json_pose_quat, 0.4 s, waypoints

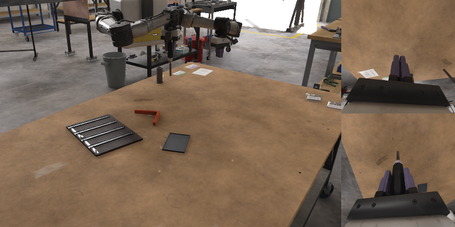R 332 24 293, 1 1 -100, 74 67 1, 27. L 430 290 249, 0 0 -100, 0 -100 0, 2. Base. Camera 1785 -849 705, -77 47 -43, 51 86 2
{"right": {"position": [0.332, 0.024, 0.293], "rotation": [0.002, 0.404, 0.915, 0.005], "gripper": 0.027}, "left": {"position": [0.430, 0.290, 0.249], "rotation": [0.002, -1.000, 0.001, 0.000], "gripper": 0.002}, "base": [0.000, 0.000, 0.000]}

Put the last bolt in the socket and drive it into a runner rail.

{"right": {"position": [0.332, 0.024, 0.294], "rotation": [0.001, 0.404, 0.915, 0.005], "gripper": 0.000}, "left": {"position": [0.429, 0.289, 0.249], "rotation": [0.001, -1.000, 0.001, -0.001], "gripper": 0.000}, "base": [0.113, 0.046, -0.255]}
